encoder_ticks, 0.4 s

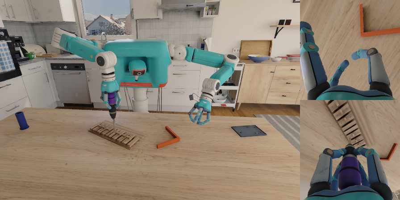R joints 105 31 -95 86 108 -73 -9, 465 -44 206, 0 0 -100, 17 99 0, 29, tips 0 -21 123, 20 0 122, 0 21 122, -21 0 122. L joints 5 81 -23 122 -112 41 -70, 414 369 96, 51 -34 -79, -37 -92 16, 13, tips 0 13 111, 96 0 109, 0 -13 111, -95 0 109. Torso joints 435. Base. Camera 1140 234 535, -91 -12 -40, -13 99 -2
3242,2405,967,3031,3282,1220,1945,29,0,-21,123,20,0,122,0,21,122,-21,0,122,2101,2968,1786,3436,773,2511,1255,13,0,13,111,96,0,109,0,-13,111,-95,0,109,435,0,0,2048

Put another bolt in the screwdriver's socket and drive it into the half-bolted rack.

3243,2407,968,3033,3282,1221,1946,14,1,2,110,-8,-4,105,-3,-9,103,10,-3,102,2020,2993,1863,3405,846,2528,1500,13,0,13,111,96,0,109,0,-13,111,-96,0,108,435,0,0,2048
